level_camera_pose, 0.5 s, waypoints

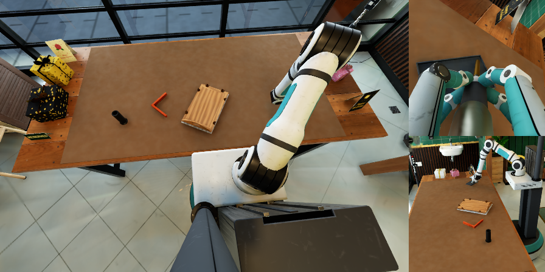R 595 771 542, 84 51 21, -1 39 -92, 20, tips 0 -22 144, 17 -7 141, 10 12 140, -11 13 142, -19 -7 143. Base. Camera 836, 0 93 38, 100 0 0
R649693385584551521499539408020t500500500i500500500m500500500r500500500l500500500 B500500500

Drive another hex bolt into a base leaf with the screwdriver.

R649690385584551521499540408005t499519489i477505484m488483485r512480484l526505482
